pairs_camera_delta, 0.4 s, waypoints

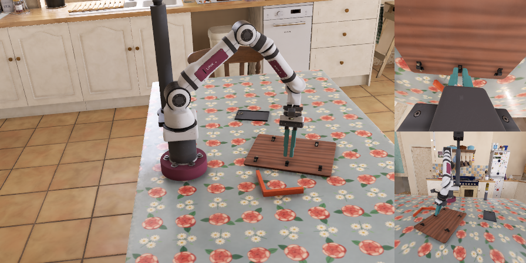R 330 80 1499, -8 99 11, 93 11 -35, 10. Camera 819, -7 -89 -46

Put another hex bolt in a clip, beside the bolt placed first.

position x=+14 y=-43 z=+49 rotation rx=+2.7 ry=-18.7 rz=-10.2
